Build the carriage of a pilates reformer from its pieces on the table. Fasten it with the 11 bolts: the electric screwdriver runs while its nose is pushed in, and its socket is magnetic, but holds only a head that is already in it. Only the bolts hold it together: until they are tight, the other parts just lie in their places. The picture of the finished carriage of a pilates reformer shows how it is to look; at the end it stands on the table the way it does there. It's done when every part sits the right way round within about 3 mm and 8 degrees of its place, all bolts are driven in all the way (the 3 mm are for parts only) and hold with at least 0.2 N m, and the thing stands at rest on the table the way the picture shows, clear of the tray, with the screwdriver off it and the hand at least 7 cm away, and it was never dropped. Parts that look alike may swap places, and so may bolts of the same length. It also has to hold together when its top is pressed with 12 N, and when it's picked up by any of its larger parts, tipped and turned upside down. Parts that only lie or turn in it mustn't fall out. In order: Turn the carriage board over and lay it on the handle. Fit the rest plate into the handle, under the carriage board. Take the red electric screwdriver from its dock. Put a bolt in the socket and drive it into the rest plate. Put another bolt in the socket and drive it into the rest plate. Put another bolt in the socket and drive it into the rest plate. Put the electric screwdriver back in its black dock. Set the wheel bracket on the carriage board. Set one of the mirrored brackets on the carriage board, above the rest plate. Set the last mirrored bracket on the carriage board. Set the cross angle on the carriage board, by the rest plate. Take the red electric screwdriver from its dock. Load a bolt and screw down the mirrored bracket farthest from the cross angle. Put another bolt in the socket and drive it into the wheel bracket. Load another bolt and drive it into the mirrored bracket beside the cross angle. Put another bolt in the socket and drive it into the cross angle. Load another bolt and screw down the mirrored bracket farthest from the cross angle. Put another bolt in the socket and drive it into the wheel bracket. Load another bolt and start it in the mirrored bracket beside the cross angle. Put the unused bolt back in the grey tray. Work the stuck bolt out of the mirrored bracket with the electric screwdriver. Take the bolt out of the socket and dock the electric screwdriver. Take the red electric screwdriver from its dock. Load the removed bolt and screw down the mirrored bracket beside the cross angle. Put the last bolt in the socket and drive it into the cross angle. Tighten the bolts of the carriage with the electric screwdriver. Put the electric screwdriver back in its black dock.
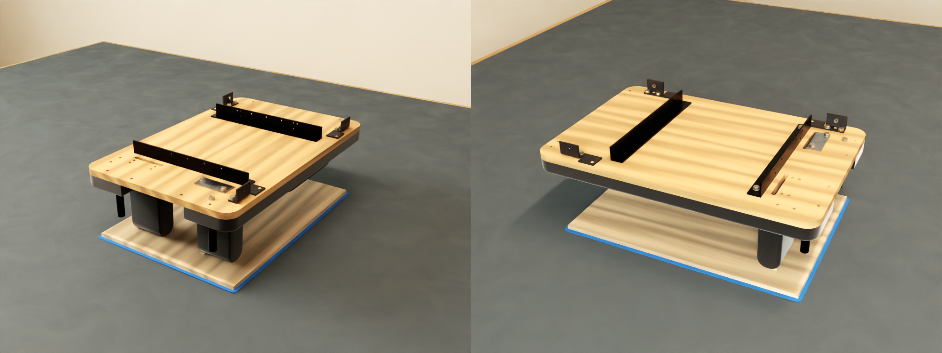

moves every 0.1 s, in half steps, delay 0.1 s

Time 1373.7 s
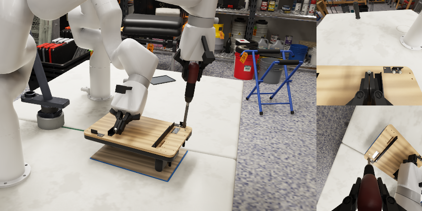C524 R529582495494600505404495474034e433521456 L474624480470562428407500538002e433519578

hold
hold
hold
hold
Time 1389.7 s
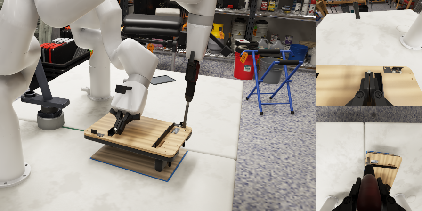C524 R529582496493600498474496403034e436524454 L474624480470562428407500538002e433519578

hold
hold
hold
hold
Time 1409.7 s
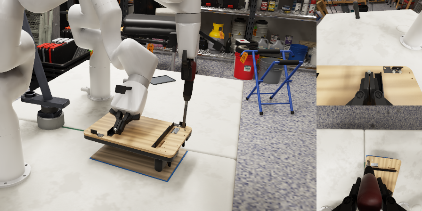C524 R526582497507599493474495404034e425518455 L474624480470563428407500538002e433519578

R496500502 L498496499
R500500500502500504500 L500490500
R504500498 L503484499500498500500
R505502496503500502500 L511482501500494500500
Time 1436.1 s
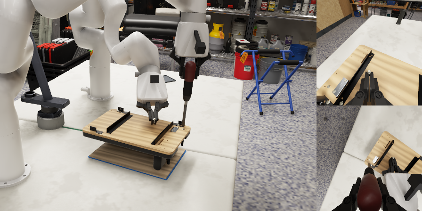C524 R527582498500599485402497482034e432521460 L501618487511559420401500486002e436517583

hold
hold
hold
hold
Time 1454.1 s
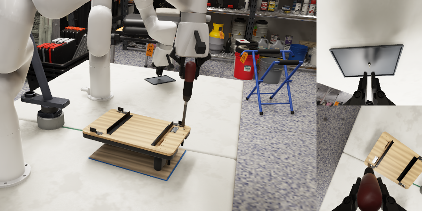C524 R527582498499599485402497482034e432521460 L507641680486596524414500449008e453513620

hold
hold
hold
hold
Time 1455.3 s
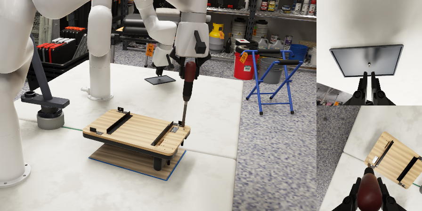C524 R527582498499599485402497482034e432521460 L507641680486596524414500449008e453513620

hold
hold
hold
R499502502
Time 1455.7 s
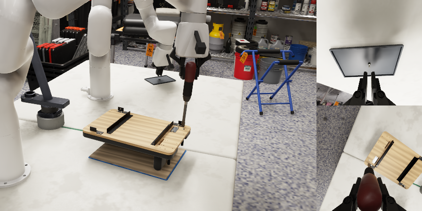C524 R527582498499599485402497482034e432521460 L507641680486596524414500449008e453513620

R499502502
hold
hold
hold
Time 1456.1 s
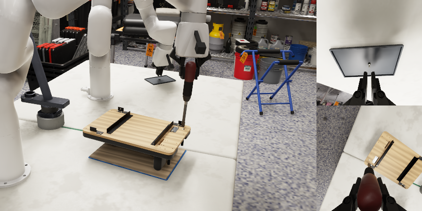C524 R527582498499599485402497482034e432521460 L507641680486596524414500449008e453513620

hold
hold
hold
hold
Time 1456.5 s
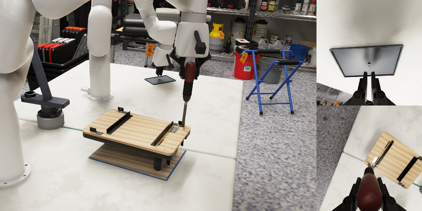C524 R527582498499599486402497482034e432521460 L507641680486596524414500449008e453513620

hold
hold
hold
hold
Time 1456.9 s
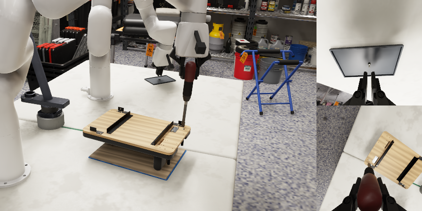C524 R527582498499599486402497482034e432521460 L507641680486596524414500449008e453513620

hold
hold
hold
hold
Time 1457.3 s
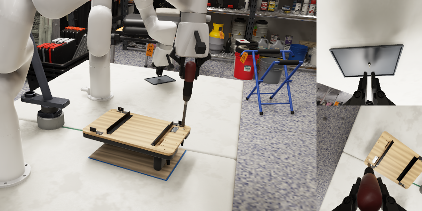C524 R527582498499599485402497482034e432521460 L507641680486596524414500449008e453513620

hold
hold
hold
hold
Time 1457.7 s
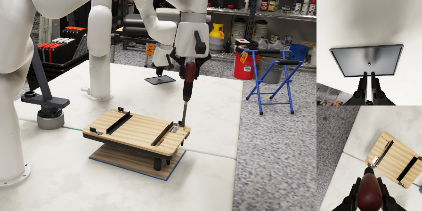C524 R527582498499599485402497482034e432521460 L507641680486596524414500449008e453513620

hold
hold
hold
hold
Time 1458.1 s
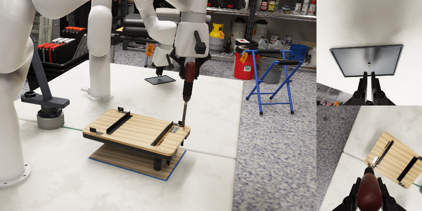C524 R527582498499599486402497482034e432521460 L507641680486596524414500449008e453513620

hold
hold
hold
hold
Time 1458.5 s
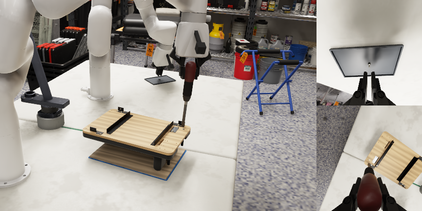C524 R527582498499599485402497482034e432521460 L507641680486596524414500449008e453513620

hold
hold
hold
hold
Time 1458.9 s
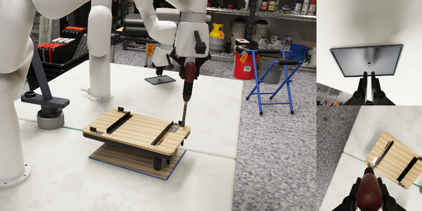C524 R527582498499599485402497482034e432521460 L507641680486596524414500449008e453513620

hold
hold
hold
hold
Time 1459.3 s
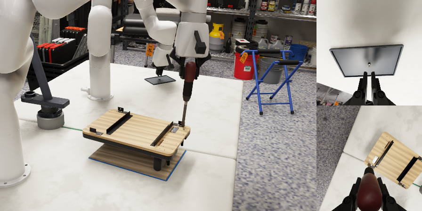C524 R527582498499599485402497482034e432521460 L507641680486596524414500449008e453513620

hold
hold
hold
hold
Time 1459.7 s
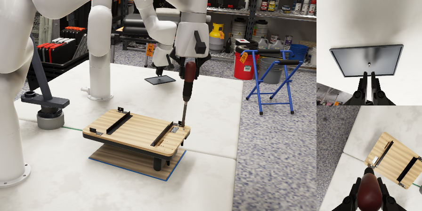C524 R527582498499599485402496482034e432522460 L507641680486596524414500449008e453513620

hold
hold
hold
hold
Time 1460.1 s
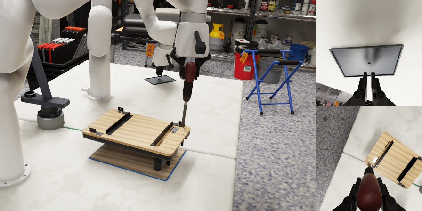C524 R527582498499599485402497482034e432521460 L507641680486596524414500449008e453513620

hold
hold
hold
hold
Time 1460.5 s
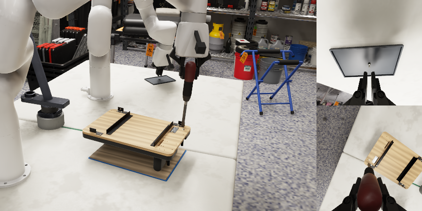C524 R527582498499599485402497482034e432521460 L507641680486596524414500449008e453513620

hold
hold
hold
hold
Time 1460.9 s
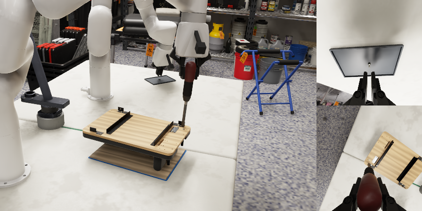C524 R527582498499599485402497482034e432521460 L507641680486596524414500449008e453513620

hold
hold
hold
hold
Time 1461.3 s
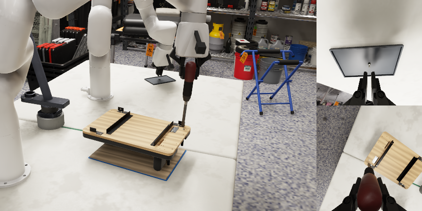C524 R527582498499599485402497482034e432521460 L507641680486596524414500449008e453513620

hold
hold
hold
hold
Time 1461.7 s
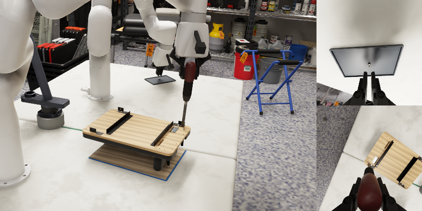C524 R527582498499599485402496482034e432521460 L507641680486596524414500449008e453513620

hold
hold
hold
hold
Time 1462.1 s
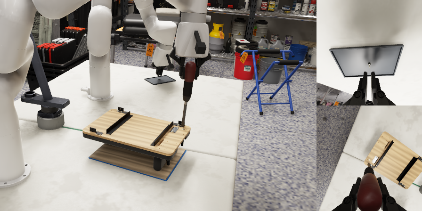C524 R527582498499599485402496482034e432521460 L507641680486596524414500449008e453513620

hold
L500498500
R499502502 L498492499
R498502499 L499482497
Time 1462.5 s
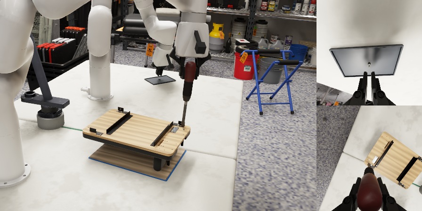C524 R527582498499599485402497482033e432521460 L507640680486596524414500449008e453513620

R495500497503500499500 L498474487
R493500496504500498500 L496470475500504500506
R491500495504500498500 L489470455498506499500
R491500495502500497500 L486472437496510500500
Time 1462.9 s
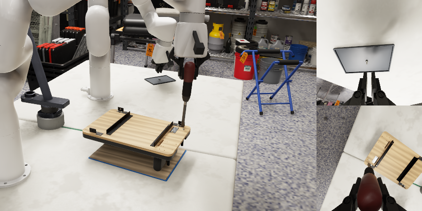C524 R526582497501599487402499482034e429520459 L506635675487596524413500451015e443512618

R493500496 L483478417496512500500
R498502496500502500500 L482482407497512498500
R497500498500502500500 L480486399496514500500
L481486400496514500500
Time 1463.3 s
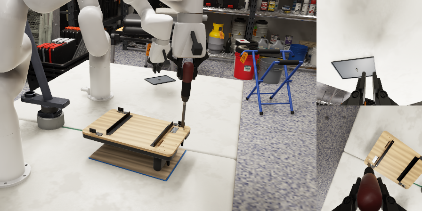C524 R525582496503599489401501483034e427518458 L502631656490597522408500460014e425513616

L481488395496514500500
L480486397494514499500
L480486397494514499500
L481486400494514499500
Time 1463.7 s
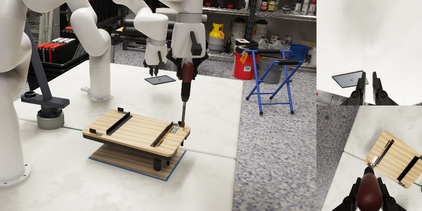C524 R525582496503599490401501483033e426518458 L498628634494598520405501470014e409517617

L480484399495516501500
L481482395493516501500
L481484400493514501500
L482484398493514501500
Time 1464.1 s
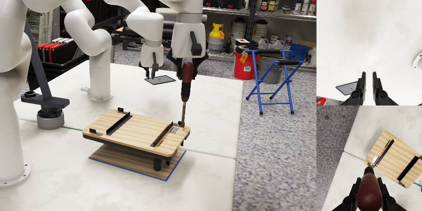C524 R525582496503599490401501483034e426518458 L495624612497598518402500481014e401522623

L481486400493514501500
L480486397493514501500
L480486397493514501500
L481484395493516501500
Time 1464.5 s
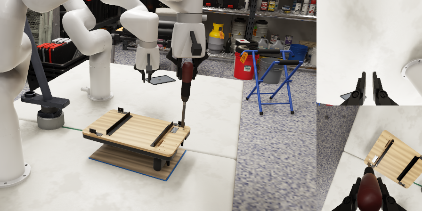C524 R525582496502599490401501483034e426518458 L491621591499599515400501491014e403522629

R499502497 L479486396494516503500
L480484394494514503500
L477484390493514501500
L478484393493514501500
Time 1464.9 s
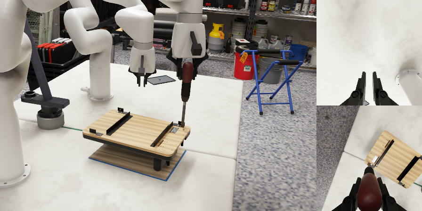C524 R525582496503599490401501483034e426518458 L486618567501599511400500503014e412518628

L479486396493514501500
L480486394495516501500
L480488394494516503500
L479488391494516503500
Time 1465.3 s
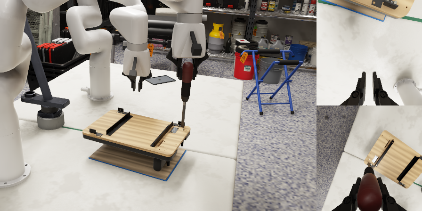C524 R525582496502599490401501483034e427518458 L483615548501600508401500513014e423513621

L477488395493514501500
L477486395493514501500
L480484397495514501500
L482482398495514501500
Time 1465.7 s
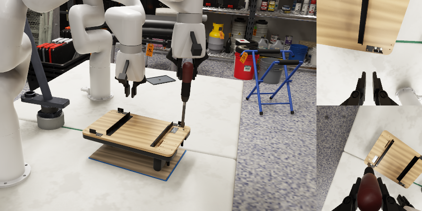C524 R525582496502599490401501483034e426518458 L478613526500600505403499523014e433511611

L480484399495514501500
R498500499 L481490404495514501500
L485500418495512501500
L487508438497510501500
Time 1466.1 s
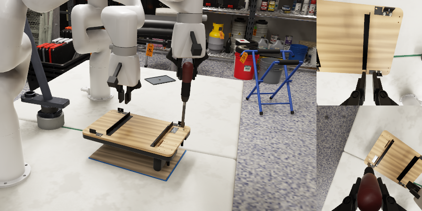C524 R525582496502599490401501483034e427518458 L475610506500600502405499533014e442512599

L491520456497506501500
L494526474
L498526487498502499500
L499520495498502499500
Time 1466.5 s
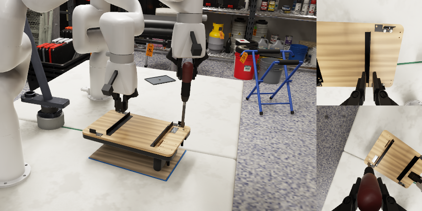C524 R525582496502599490401501483034e426518458 L474615499500600501407499536014e446514593

L500512500
hold
hold
hold
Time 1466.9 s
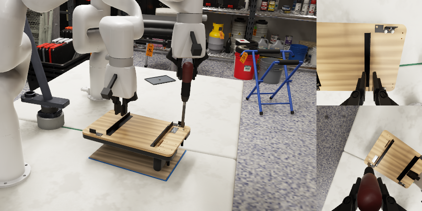C524 R525582496503599490401501483034e426518458 L474617499500600500407500536014e446514593

hold
hold
hold
hold
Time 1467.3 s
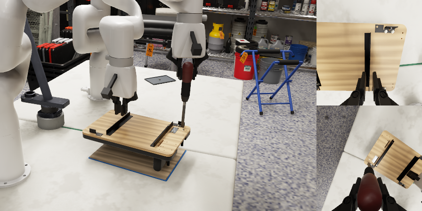C524 R525582496503599490401501483033e426518458 L474617499500600500407500536014e446514593

hold
hold
hold
hold
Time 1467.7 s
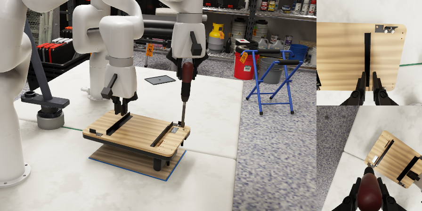C524 R525582496502599490401501483034e426518458 L474617499500600500407500536014e446514593

hold
hold
hold
hold
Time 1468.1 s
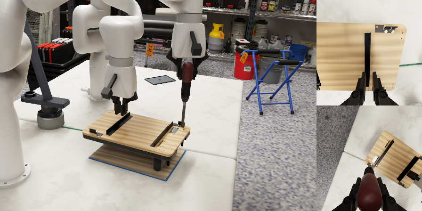C524 R525582496502599490401501483034e426518458 L474617499500600500407500536014e446514593

hold
hold
hold
hold
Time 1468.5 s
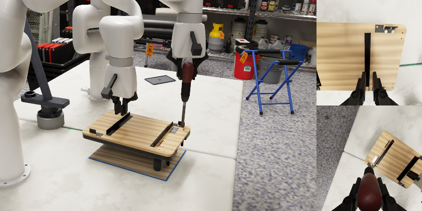C524 R525582496503599489401501483034e426518458 L474617499500600500407500536014e446514593

hold
hold
hold
hold
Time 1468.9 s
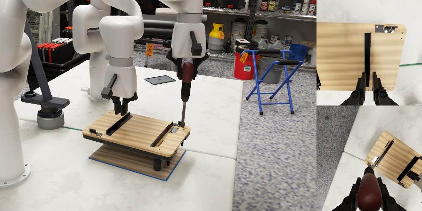C524 R525582496503599489401501483034e427518458 L474617499500600500407500536014e446514593

hold
hold
hold
hold
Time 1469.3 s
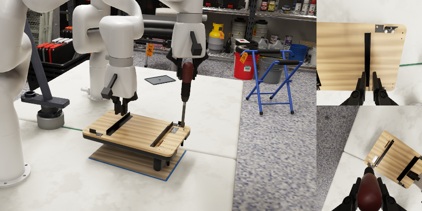C524 R525582496502599489401501483034e427518458 L474617499500600500407500536014e446514593

hold
hold
hold
hold
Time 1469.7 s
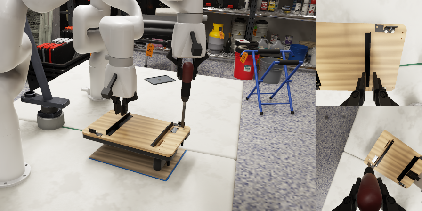C524 R525582496502599489401501483034e427518458 L474617499500600500407500536014e446514593

hold
hold
hold
hold
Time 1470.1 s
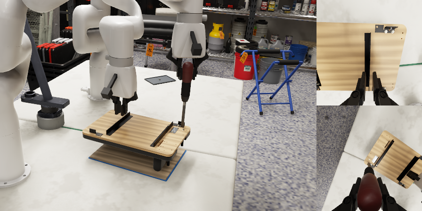C524 R525582496502599490401501483034e427518458 L474617499500600500407500536014e446514593

hold
hold
hold
hold
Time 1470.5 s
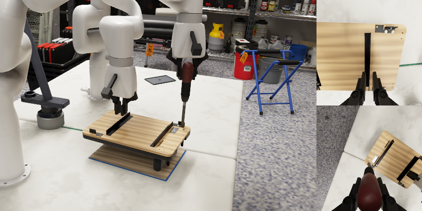C524 R525582496503599489401501483034e426518458 L474617499500600500407500536014e446514593

hold
hold
hold
hold
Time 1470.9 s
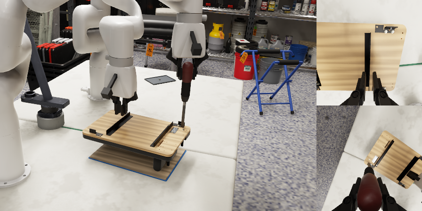C524 R525582496502599489401501483034e427518458 L474617499500600500407500536014e446514593

hold
hold
hold
hold
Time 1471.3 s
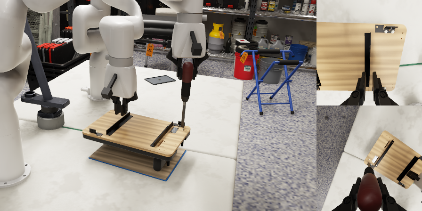C524 R525582496502599489401501483034e427518458 L474617499500600500407500536014e446514593

hold
hold
hold
hold
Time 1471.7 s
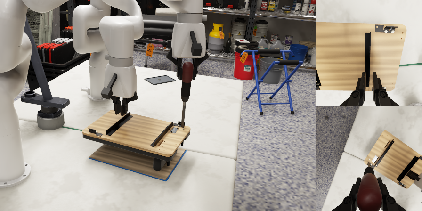C524 R525582496503599489401501483034e426518458 L474617499500600500407500536014e446514593

hold
hold
hold
hold
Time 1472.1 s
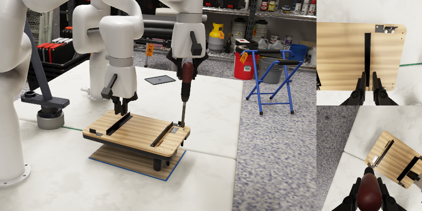C524 R525582496502599490401501483034e427518458 L474617499500600500407500536014e446514593

hold
hold
hold
hold
